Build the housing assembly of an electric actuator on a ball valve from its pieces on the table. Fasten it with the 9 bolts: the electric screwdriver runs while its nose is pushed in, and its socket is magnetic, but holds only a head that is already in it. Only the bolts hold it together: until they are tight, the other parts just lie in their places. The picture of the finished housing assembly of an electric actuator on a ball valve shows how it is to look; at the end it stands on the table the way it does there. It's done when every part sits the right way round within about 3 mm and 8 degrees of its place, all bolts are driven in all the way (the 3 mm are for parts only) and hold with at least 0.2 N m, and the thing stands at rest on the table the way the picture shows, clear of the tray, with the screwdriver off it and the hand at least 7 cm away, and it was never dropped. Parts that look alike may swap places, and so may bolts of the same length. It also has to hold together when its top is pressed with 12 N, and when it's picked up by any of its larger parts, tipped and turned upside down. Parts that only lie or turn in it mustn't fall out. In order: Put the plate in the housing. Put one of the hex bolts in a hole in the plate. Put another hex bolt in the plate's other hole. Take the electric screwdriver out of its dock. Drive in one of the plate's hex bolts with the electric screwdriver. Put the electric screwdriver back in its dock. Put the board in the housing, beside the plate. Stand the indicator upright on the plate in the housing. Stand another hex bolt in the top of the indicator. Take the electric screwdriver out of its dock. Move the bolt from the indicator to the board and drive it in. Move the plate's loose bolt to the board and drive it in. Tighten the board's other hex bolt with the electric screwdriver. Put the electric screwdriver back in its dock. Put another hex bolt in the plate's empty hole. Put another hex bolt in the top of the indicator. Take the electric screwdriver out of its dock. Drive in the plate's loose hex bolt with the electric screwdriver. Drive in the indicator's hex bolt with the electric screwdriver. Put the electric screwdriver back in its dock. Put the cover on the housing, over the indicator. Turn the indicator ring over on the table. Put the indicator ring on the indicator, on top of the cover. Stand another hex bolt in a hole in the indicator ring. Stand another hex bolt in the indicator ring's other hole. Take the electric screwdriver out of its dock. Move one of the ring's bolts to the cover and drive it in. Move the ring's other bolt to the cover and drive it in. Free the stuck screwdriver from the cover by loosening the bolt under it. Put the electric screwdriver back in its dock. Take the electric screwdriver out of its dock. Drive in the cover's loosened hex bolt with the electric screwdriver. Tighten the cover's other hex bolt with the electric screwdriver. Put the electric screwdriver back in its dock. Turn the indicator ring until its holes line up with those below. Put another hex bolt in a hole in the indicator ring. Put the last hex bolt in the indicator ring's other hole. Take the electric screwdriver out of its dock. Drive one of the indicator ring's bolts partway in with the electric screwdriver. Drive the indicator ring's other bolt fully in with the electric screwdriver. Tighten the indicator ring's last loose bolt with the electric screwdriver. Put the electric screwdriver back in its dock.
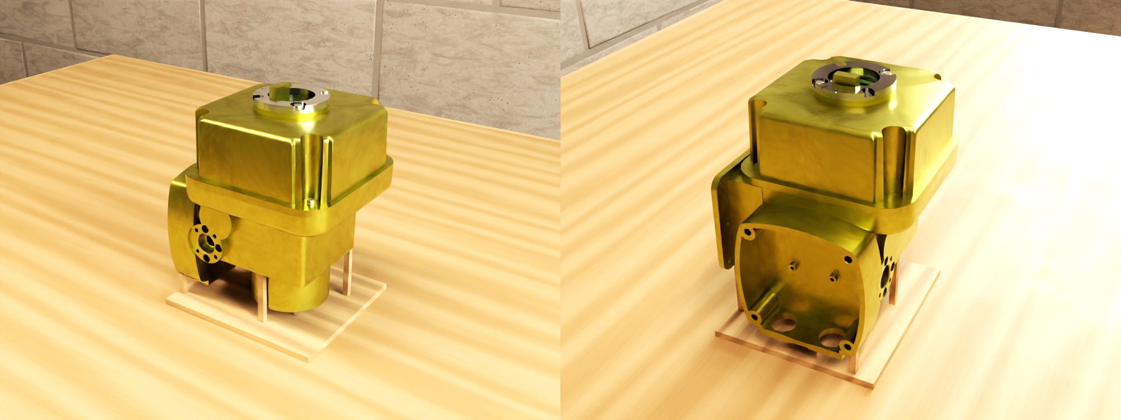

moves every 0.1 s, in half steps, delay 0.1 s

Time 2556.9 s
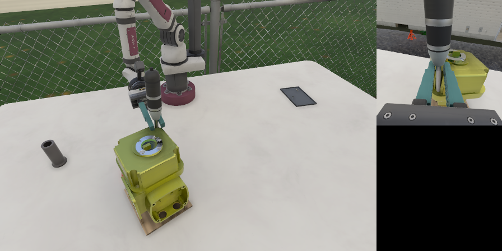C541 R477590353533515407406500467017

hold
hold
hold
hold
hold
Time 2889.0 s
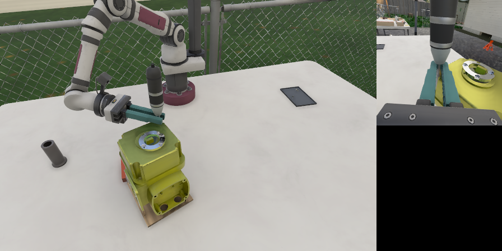C541 R480590361596515475475499403010

hold
hold
hold
hold
hold
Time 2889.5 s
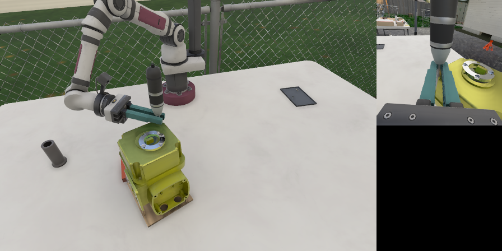C541 R480589361596515476476499403010

hold
hold
hold
hold
hold
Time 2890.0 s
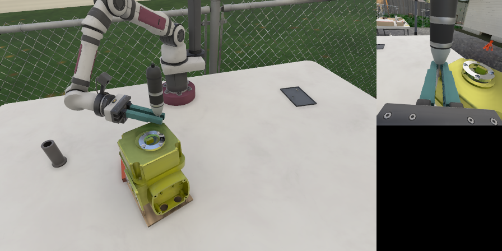C541 R480590361596515475475499403010

hold
hold
hold
hold
hold
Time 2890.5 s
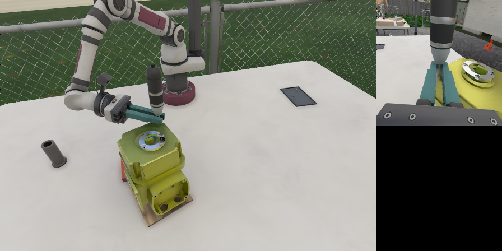C541 R480590361596515475475499403010

hold
hold
hold
hold
hold
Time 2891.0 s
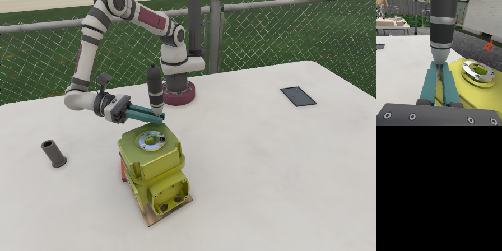C541 R480590361596515475475499403010

hold
hold
hold
hold
hold
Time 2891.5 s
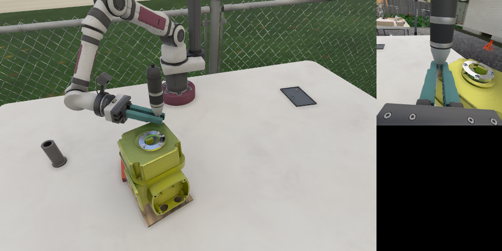C541 R480590361596515476476499403010

hold
hold
hold
hold
hold
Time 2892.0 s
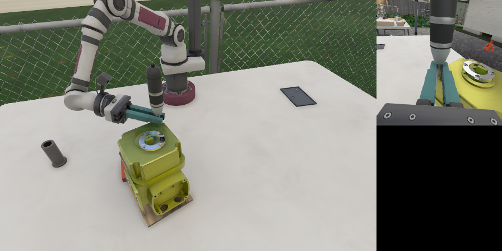C541 R480590361596515475475499403010

R500500500502508499500
R499498498502522499500
R501498497504532498500
R498498496504536498500
R498498496504534498500
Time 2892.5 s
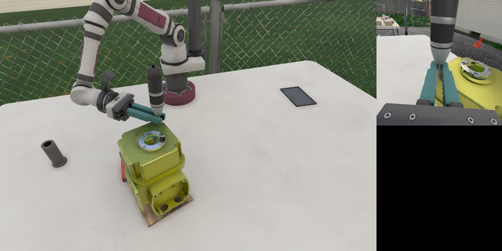C541 R480590360590515459459499409010

R496498497504534498500
R496498497504534498500
R496498497504536498500
R496498500504526498500
hold
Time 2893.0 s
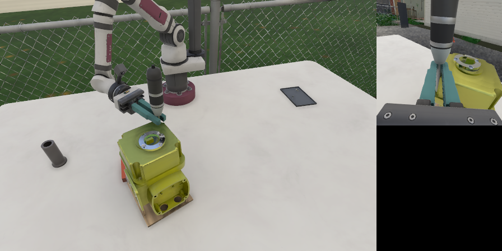C541 R479590359572515432432498427010

R498500501504502498500
hold
hold
hold
hold
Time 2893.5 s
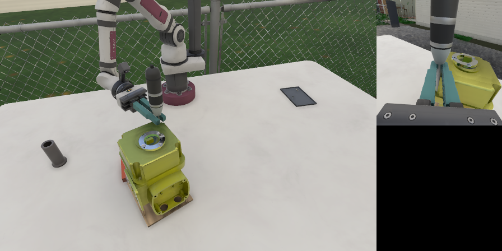C541 R479590359571515431430499429010

hold
hold
hold
hold
hold
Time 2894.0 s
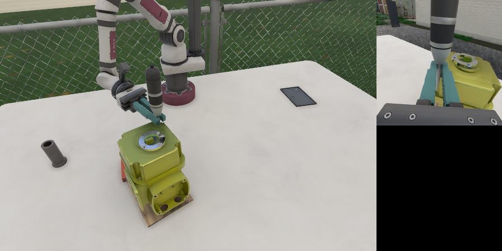C541 R479590359570515431430499429010

hold
R501498502
hold
hold
hold
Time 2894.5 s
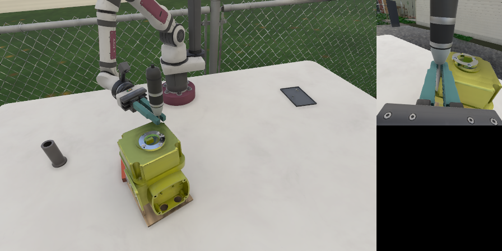C541 R479590359570515431430499429010

hold
hold
hold
hold
hold
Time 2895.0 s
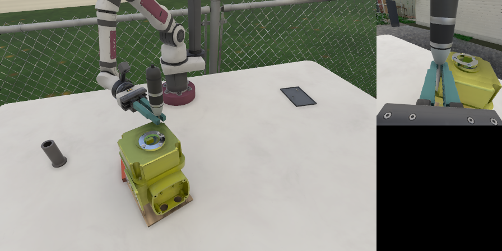C541 R479589359570515431430499429010

hold
hold
hold
hold
hold
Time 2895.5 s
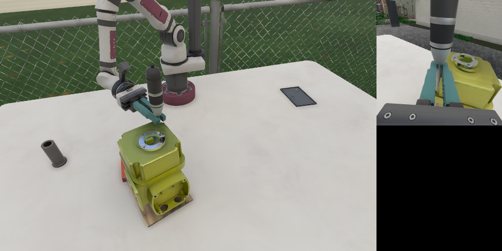C541 R479589359570515431430499429010

hold
hold
R500496500
hold
hold
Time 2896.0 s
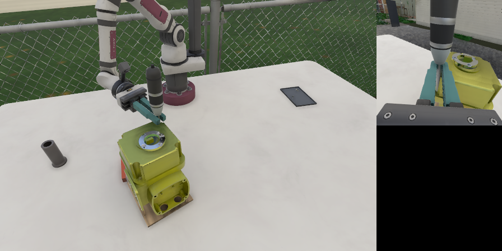C541 R479589359570516431430499429010

hold
hold
hold
hold
hold
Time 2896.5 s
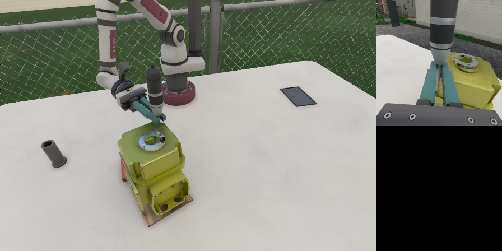C541 R479589359571516431430499428010

hold
hold
hold
hold
hold
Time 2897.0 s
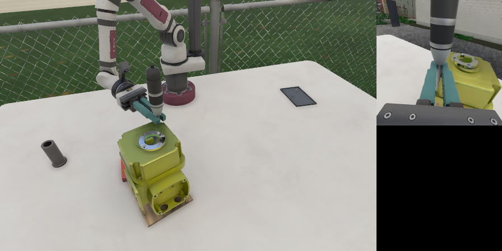C541 R479589359571516431430499428010

hold
R498496501
hold
hold
hold
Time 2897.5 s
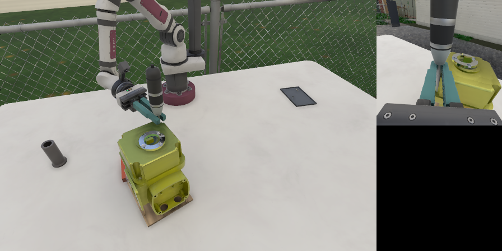C541 R479589359571516431430499428010

hold
hold
hold
hold
hold
